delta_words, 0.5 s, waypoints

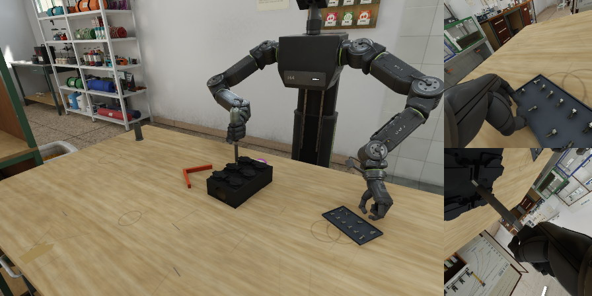R -6 353 850, -77 9 -63, 64 15 -76, 0, tips 31 55 85, 16 28 63, 5 26 63, -7 22 60, -18 22 59. L 421 550 644, -33 94 -9, -27 0 96, 4, tips 15 -28 90, 15 -51 92, 5 -37 62, -9 -34 56, -18 -33 50. Base. Camera 577, -2 42 91, 100 5 0

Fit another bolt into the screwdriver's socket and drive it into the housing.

R left 6 up 1 near 13 cw 1 tipleft 4t498504498i501509482m500512484r498514481l499510479 L right 0 close 1t500500500i500500500m500500500l500500500 B500500500
